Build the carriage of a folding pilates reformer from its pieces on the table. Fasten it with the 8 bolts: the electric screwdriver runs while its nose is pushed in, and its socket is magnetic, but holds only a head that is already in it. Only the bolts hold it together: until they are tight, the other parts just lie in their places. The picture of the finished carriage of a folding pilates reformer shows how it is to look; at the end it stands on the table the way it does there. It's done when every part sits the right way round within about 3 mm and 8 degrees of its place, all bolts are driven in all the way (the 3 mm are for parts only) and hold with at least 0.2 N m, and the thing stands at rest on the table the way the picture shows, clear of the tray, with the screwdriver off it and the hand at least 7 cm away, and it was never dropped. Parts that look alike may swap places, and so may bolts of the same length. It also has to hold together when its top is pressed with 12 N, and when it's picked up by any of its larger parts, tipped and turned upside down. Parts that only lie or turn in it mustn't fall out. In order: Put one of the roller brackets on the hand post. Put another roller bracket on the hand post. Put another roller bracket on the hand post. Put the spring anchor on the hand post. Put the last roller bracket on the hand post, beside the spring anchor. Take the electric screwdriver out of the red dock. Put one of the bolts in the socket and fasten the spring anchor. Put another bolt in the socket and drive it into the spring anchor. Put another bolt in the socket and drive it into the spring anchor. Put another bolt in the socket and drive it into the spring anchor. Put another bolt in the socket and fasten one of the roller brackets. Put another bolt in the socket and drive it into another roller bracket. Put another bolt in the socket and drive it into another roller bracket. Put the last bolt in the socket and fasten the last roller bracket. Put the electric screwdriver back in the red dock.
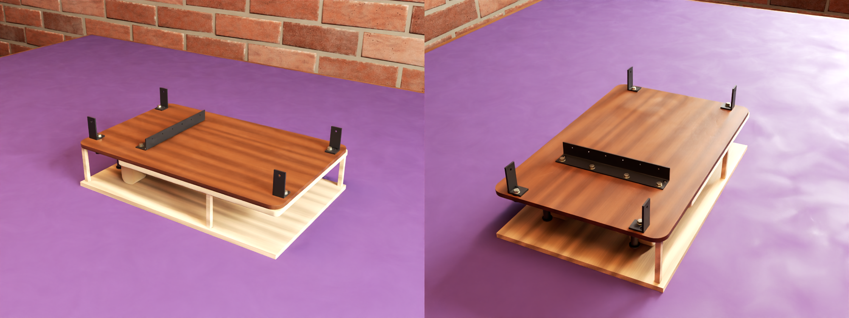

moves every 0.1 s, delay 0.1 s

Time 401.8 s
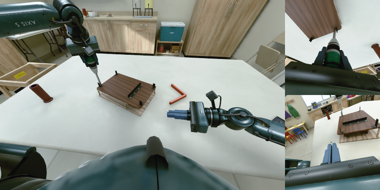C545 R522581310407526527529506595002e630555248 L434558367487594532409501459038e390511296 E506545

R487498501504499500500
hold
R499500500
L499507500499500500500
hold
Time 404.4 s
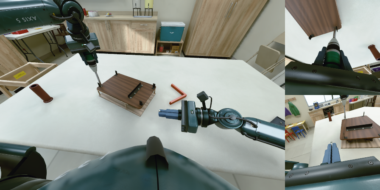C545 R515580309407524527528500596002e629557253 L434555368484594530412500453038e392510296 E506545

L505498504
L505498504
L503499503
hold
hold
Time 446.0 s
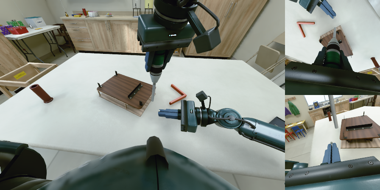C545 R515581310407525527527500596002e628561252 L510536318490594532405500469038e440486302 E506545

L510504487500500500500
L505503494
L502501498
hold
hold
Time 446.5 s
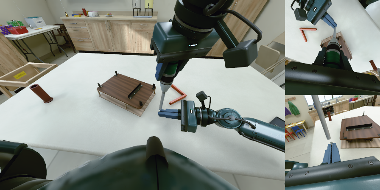C545 R515581310407525527527500596002e628561252 L515538311490594532405500469038e446485301 E506545

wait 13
R500498499500500501500
R501496498501500503500 L500500499
R501494498501500503500 L500500499500501500500
R501494498 L500499499500502500500
R500494499 L500498500500502500500
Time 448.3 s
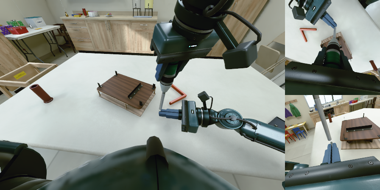C545 R516579309406521527527500596002e628562251 L515538311490594532405500470038e446485301 E506545

R500494499
R500496500
R500498500 L500499499500497500500
L500499499500496500500
hold
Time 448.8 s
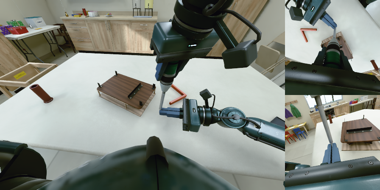C545 R516577309406521527527500596002e628560251 L515538311490594532405500470038e446485301 E506545

R500500499 L500499500500502500500
R500499499 L500499500500506500500
R499499500 L500499500500507500500
R499499501 L500499501500505500500e497499499
hold
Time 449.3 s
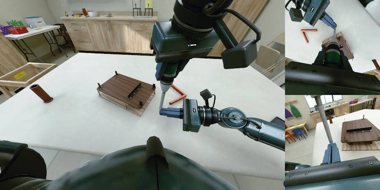C545 R516577309406521527527500596002e628560251 L515538311492594533403500475038e445486302 E506545

R501499501 L500499500500497500500
R502500501 L500499499500494500500
R502500500 L500499499500493500500
R502500499 L499499499500495500500
R501500498 L499499499500499500500
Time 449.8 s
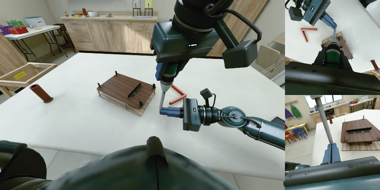C545 R516576309406521527527500596002e628560251 L515538311490594532405501470038e446485301 E506545

R499500498 L499499500500502501500
R498500498 L500499501500505501500
R497500500 L501499500501507501500
R497500501 L500499500501505500500
R499500502
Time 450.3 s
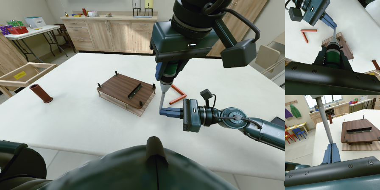C545 R516576309406521527528500596002e628560251 L515538311491594532403500474038e445485301 E506545

R501500503 L501499500500498499500
R502500502 L501499499500496500500
R501499499
R501499498 L500499499499499499500
hold
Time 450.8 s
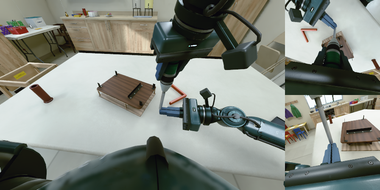C545 R516576309406521527527500596002e628560251 L515538311491594533404500473038e446485301 E506545

hold
hold
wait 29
R499500500500500500514
R499500500500500500508
R500500500 L500499500500500500500
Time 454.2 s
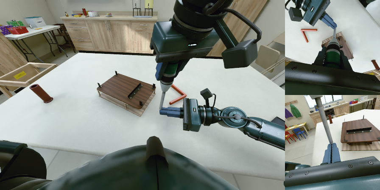C545 R516576309406521527527500596002e628560251 L515538311491594532404500472038e445485301 E506545

L500499500
hold
R501501500 L500498500
R503502499 L500496501
R506503498 L498494502
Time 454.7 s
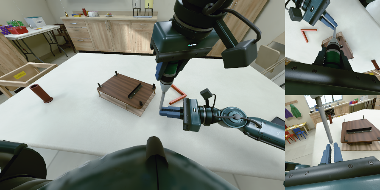C545 R516577309406521527527500596009e629560251 L515538311491594532404500472038e445485301 E506545

R511503497501500500500 L495495505500499500500
R518501495 L490498512500497500500
R526499495501500498503 L484502520500496500500
R532498497502499495503 L478506527500495500500
R537500498504497492503 L475510530500494500500
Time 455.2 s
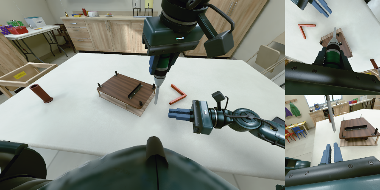C545 R526577307407523527527498596012e631557242 L509537318490594532405501468038e441486302 E506545

R542504499506496488496 L475512530500494500500e480509505
R545507500507496485500 L479514526500495501500
R547508501507495484500 L485516518500497500500
R548509501507495483500 L491517511500498500500
R549509502508494483500 L496518504
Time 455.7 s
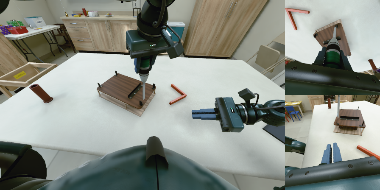C545 R551580307413543524517481597007e634541230 L498546332487594531409500460038e432492306 E506545

R550510503507493483500 L499516501
R550510503506492483500 L500511500
R549510502506492483500 L500505500
R549509502506492484500
R550508503505491484500
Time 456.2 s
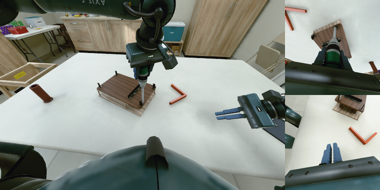C545 R578585308428566520495466594007e634533226 L498552333486594531409500459038e431495308 E506545

R550507503504490483500
R549507502504490484500
R549508503504490484500
R549508503503489484500
R549508503502489484500
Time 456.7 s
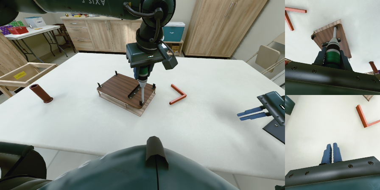C545 R606589310447584514467464587007e634534227 L498552333486594531409500459038e431495308 E506545

R550508503502489484500
R550508503502488484500
R549509502501488485500
R549508503500487485500 L500500500
R550507503499487484500e499513517
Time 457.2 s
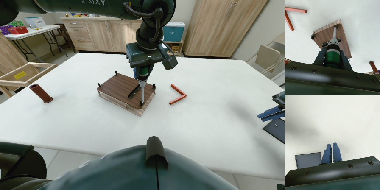C545 R633593311471595508439475575007e634541232 L498552333486594531409500459038e431495308 E506545

R552507503499487485500
R550507502499488486500
R544509503498489487500
R535511503498491489500
R523513503499494492500
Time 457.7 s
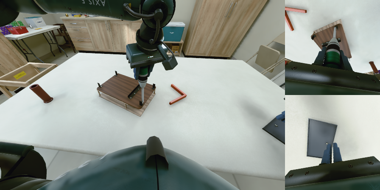C545 R659597312494600501420495560007e633548242 L498552333486594531409500459038e431495308 E506545

R513514502500496495500
R506511501
R501508501
hold
hold
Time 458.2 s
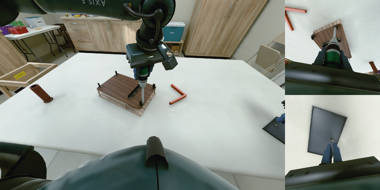C545 R664603312500600500417500556007e632550244 L498552333486594531409500459038e431495308 E506545

hold
hold
hold
hold
hold
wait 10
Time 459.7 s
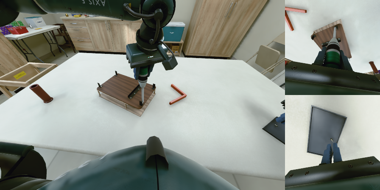C545 R664603312500600500417500556007e632550244 L498552333486594531409500459038e431495308 E506545

hold
hold
hold
hold
hold
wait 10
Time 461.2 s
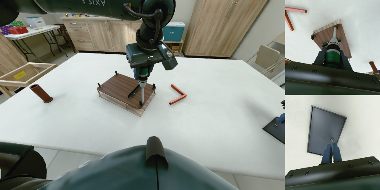C545 R664603312500600500417500556007e632550244 L498552333486594531409500459038e431495308 E506545

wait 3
R500501500500500500493
R499502499
R498504497
R497505496
R497506496
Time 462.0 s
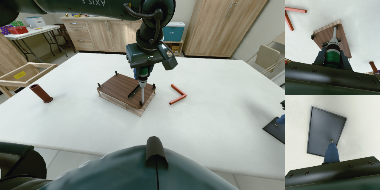C545 R664604312500600500417500556000e632550244 L498552333486594530409500459038e431495308 E506545

R498506497
R498506498
R499505498
R500503498
R499502497
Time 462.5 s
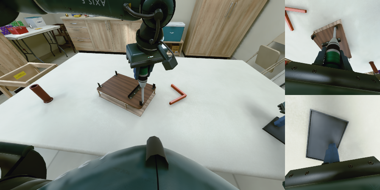C545 R663607310500600500417500556000e633550241 L498552333486594531409500459038e431495308 E506545

R498502496
R498502493499500500500
R497502491
R497501492
R498500493
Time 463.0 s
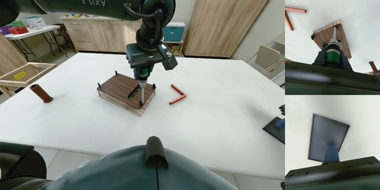C545 R662607308500600500417500556000e633548238 L498552333486594531409500459038e431495308 E506545

R500498497
R502494501500501500514
R504491505500502500510
R505491507500502500500
R504494506
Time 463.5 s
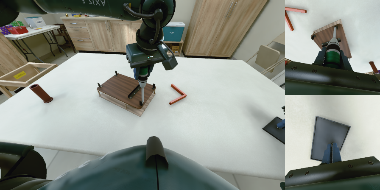C545 R662604307500600500418500557009e633547238 L498552333486594531409500459038e431495308 E506545

R502497505500501500500
hold
hold
hold
hold
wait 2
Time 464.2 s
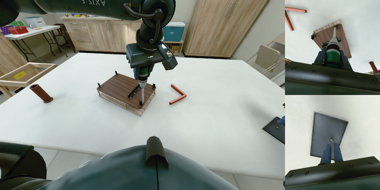C545 R663603309500600499419500558010e633548240 L498552333486594531409500459038e431495308 E506545

hold
hold
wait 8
R500501500
R500503500 L500500499
R499507499 L500502499
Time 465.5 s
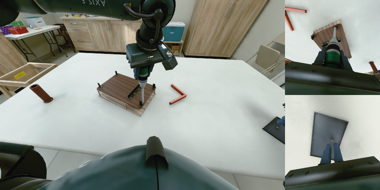C545 R663603309500600499419500558010e633548240 L498552333486594531409500459038e431495308 E506545

R499509499501501500500 L499503499
R500508500 L499503499
R500508500500500500500 L499502499
R500508500 L499501499
R500506499 L500501499
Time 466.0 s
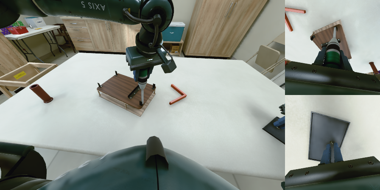C545 R663608309500600500419500559010e633549240 L497554332486594531409500459038e431495308 E506545

R500503499 L500501500
R500503499 L500501500
hold
hold
L500500500
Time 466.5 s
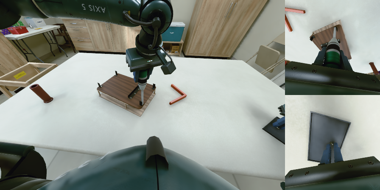C545 R663608309500600500419500559010e633549240 L497555332486594531409500459038e431496308 E506545

hold
L501500499
L501500499
L500500500
L500500500
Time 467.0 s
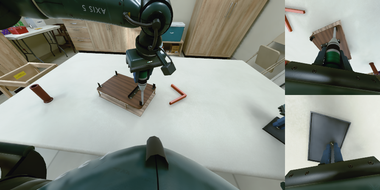C545 R663608309500600500419500559010e633549240 L497556332486594531409500459038e431496309 E506545

hold
hold
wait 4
L500500500
L500501501
hold
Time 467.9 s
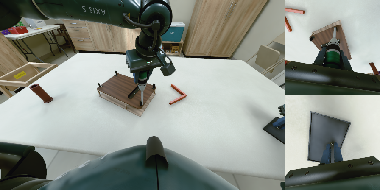C545 R663608309500600500419500559010e633549240 L497556332486594531409500459038e431496309 E506545

L500501501
hold
L500499500
L501499499
hold
hold
